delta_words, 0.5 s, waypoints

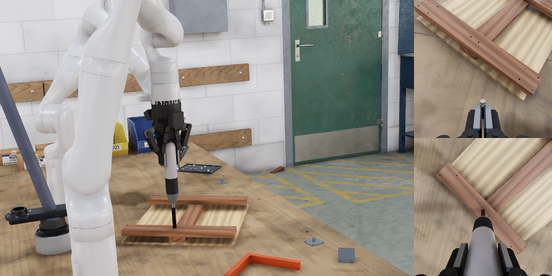R -114 353 1452, 0 100 0, 81 0 59, 32. L -132 479 1841, 17 76 -63, -88 -17 -44, 2. Camera 584, -1 21 98, 100 5 0

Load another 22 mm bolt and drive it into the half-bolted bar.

R up 7 ccw 2 close 10 L right 0 close 2
